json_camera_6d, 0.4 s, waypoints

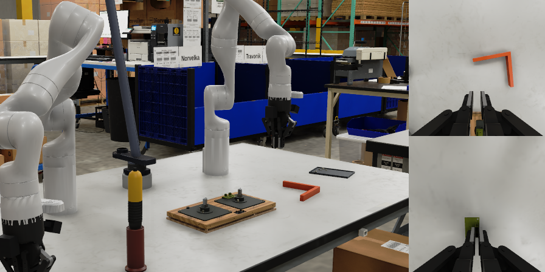R -339 294 1084, 4 99 16, 90 3 -43, 5. L 245 15 1854, 0 98 19, 71 13 -70, 13. Camera 1275, 1 -98 -18
{"right": {"position": [-0.339, 0.294, 1.084], "rotation": [0.427, -0.160, 0.890, 0.903, 0.033, -0.428], "gripper": 0.005}, "left": {"position": [0.245, 0.015, 1.854], "rotation": [0.708, -0.130, 0.694, 0.706, 0.132, -0.695], "gripper": 0.013}}

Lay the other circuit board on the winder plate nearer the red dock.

{"right": {"position": [-0.337, 0.273, 1.082], "rotation": [0.418, -0.163, 0.894, 0.908, 0.031, -0.419], "gripper": 0.000}, "left": {"position": [0.277, 0.022, 1.895], "rotation": [0.515, -0.151, 0.844, 0.857, 0.100, -0.506], "gripper": 0.016}}
